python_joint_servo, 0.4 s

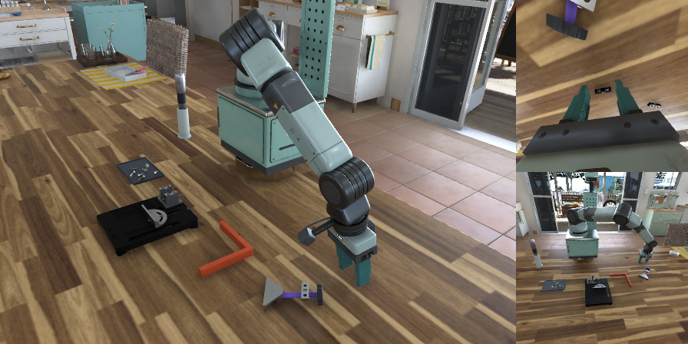R joints -47 75 39 76 -38 46 -80, 160 516 32, -21 4 -98, -17 -98 0, 47. Camera 705 935 613, -51 -71 -47, -81 58 1
arm.servo_j([-0.820, 1.307, 0.680, 1.319, -0.656, 0.794, -1.395])
arm.gripper.move(0.047)

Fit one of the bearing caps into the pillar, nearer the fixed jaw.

arm.servo_j([-0.830, 1.329, 0.670, 1.312, -0.663, 0.775, -1.391])
